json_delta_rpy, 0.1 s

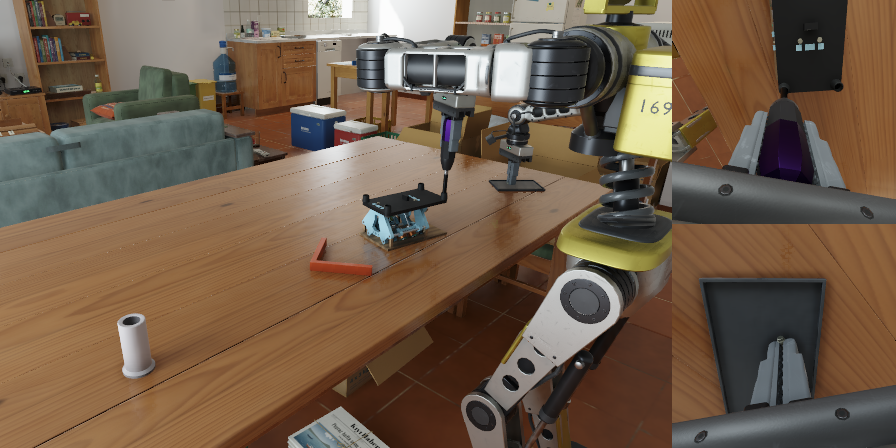R 415 -512 15, 0 0 -100, 85 -52 0, 2. L 361 -26 226, 1 0 -100, 86 -51 1, 32. Base. Camera -271 1029 520, 63 -67 -38, -73 -69 1

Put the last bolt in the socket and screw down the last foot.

{"right": {"position": {"x": -0.7, "y": 4.9, "z": 6.4}, "rotation": {"roll": 0.7, "pitch": 0.0, "yaw": 0.5}, "grip": 0.00}, "left": {"grip": 0.20}}
